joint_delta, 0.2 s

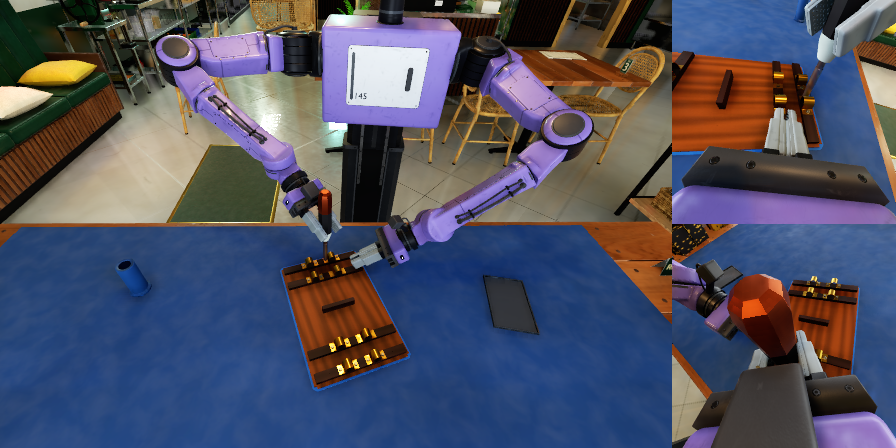R joints 100 65 47 129 -8 18 -103, 462 -110 128, 55 64 -54, 76 -65 1, 35. L joints 74 35 63 98 37 -6 34, 471 -39 39, 23 -85 -47, -97 -26 0, 4. Torso joints 750. Base. Camera 989 -58 634, -74 -5 -68, -9 100 2

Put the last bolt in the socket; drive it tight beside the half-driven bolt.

R505491495492511496502491 L499499500497500499500503 B500500500
